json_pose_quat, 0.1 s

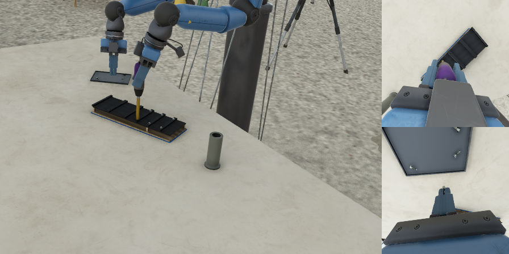R 419 -138 59, 14 22 -97, -84 54 0, 2. L 510 175 166, 29 -18 -94, -54 -84 -1, 37. Base. Camera 1222 1280 735, -57 -67 -48, -79 61 9
{"right": {"position": [0.419, -0.138, 0.059], "rotation": [0.117, -0.474, 0.870, 0.062], "gripper": 0.002}, "left": {"position": [0.510, 0.175, 0.166], "rotation": [0.044, 0.944, -0.279, 0.168], "gripper": 0.037}, "base": [0.000, 0.000, 0.000]}

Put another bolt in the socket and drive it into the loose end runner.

{"right": {"position": [0.417, -0.121, 0.061], "rotation": [0.109, -0.329, 0.938, 0.036], "gripper": 0.000}, "left": {"position": [0.510, 0.175, 0.161], "rotation": [0.045, 0.945, -0.279, 0.167], "gripper": 0.027}}
